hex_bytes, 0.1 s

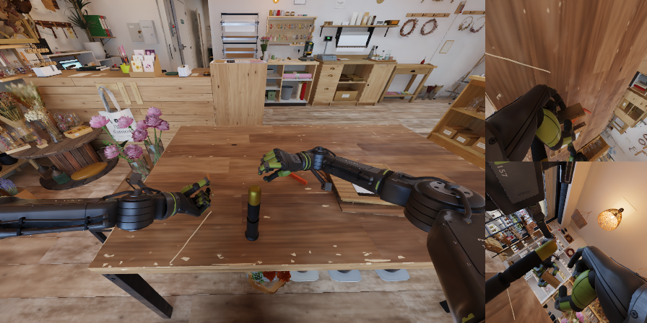R 54 350 379, -87 47 -10, -40 -82 -42, 25, tips 17 19 107, 17 74 108, 6 44 74, -10 41 66, -21 39 59. L -101 382 372, 74 -4 67, 11 -98 -19, 12, tips 17 -28 106, 17 -65 108, 7 -45 63, -11 -43 56, -22 -41 51. Base. Head -1 37. Camera 549, 0 61 79, 100 0 0

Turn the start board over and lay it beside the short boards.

7BF82484879F791836BE08008008008008008008008008008008008008008008007D782587176075880DFFF800800800800800800800800800800800800800800800800800800800800
